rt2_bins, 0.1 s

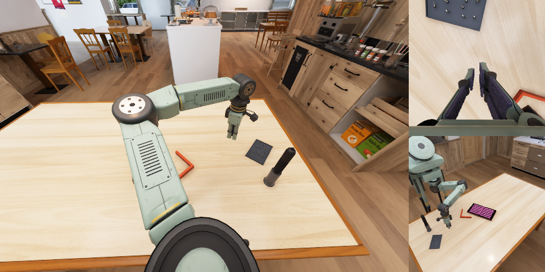R 702 -156 114, -1 0 -100, -90 44 1, 10. Base. Head -2 45. Camera 237 -3 576, 71 -2 -71, -4 -100 0

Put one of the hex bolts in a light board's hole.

0 129 111 126 129 127 121 233 128 128 128 128 128
